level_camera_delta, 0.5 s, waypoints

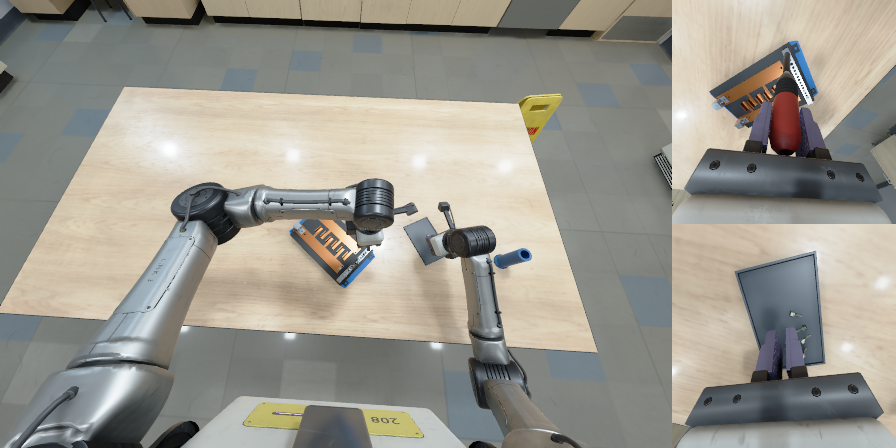R 312 691 208, -12 95 29, 92 0 39, 9. L 69 542 181, 0 100 0, 11 0 -99, 30. Base. Camera 737, 0 93 36, 100 0 0

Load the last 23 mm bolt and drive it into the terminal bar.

R500500500500500500510 L500500500500500500470 B500500500
